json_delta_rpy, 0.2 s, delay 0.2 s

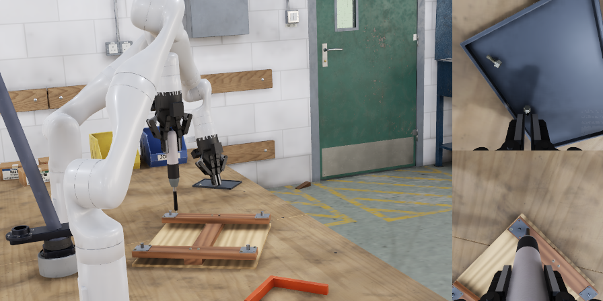R 340 182 240, 0 1 -100, 97 26 0, 32. L 568 514 33, 9 -25 -96, 94 35 0, 6. Camera -75 -1509 584, 31 93 -21, 94 -33 -5

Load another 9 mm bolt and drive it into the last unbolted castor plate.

{"right": {"position": {"x": 0.2, "y": -0.2, "z": -0.6}, "grip": 0.00}, "left": {"position": {"x": 1.4, "y": 0.6, "z": -0.9}, "grip": 0.09}}
